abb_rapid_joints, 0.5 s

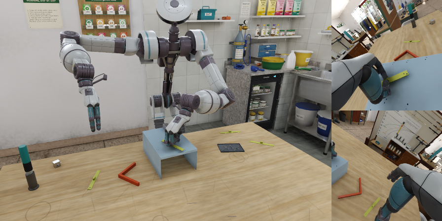R joints 38 99 -36 108 82 -39 20, 582 -605 309, 0 0 -100, 100 0 0, 119, tips 21 -13 152, 30 130 154, 6 130 154. L joints 61 8 -59 90 40 -67 6, 667 -236 145, 3 -4 -100, -55 83 -5, 0, tips 24 -46 133, 28 -69 135, 9 -56 78. Torso joints 530. Base. Camera 1628 -609 752, -88 31 -37, 33 94 -1
T_ROB_R: MoveAbsJ [37.5,99.1,-35.7,108.0,81.7,-39.2,20.1], vmax, fine, tool0;
T_ROB_R: g_MoveTo 119.0;
T_ROB_R: Set_thumb [21.3,-13.5,151.9];
T_ROB_R: Set_index [29.9,129.6,153.6];
T_ROB_R: Set_middle [5.7,130.2,154.5];
T_ROB_L: MoveAbsJ [61.0,8.2,-58.9,89.9,39.7,-67.0,5.9], vmax, fine, tool0;
T_ROB_L: g_MoveTo 0.0;
T_ROB_L: Set_thumb [24.4,-46.3,132.5];
T_ROB_L: Set_index [27.5,-69.5,135.2];
T_ROB_L: Set_middle [8.8,-55.7,78.3];
Set_torso [529.8];
Set_base [0.0,0.0,0.0];

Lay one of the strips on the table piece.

T_ROB_R: MoveAbsJ [37.5,99.1,-35.7,108.0,81.8,-39.2,20.0], vmax, fine, tool0;
T_ROB_R: Set_index [30.0,129.5,153.6];
T_ROB_L: MoveAbsJ [58.4,4.7,-57.1,91.4,21.4,-73.6,27.1], vmax, fine, tool0;
T_ROB_L: Set_thumb [25.5,-53.0,129.4];
T_ROB_L: Set_index [28.7,-62.7,131.9];
T_ROB_L: Set_middle [8.8,-55.2,78.7];
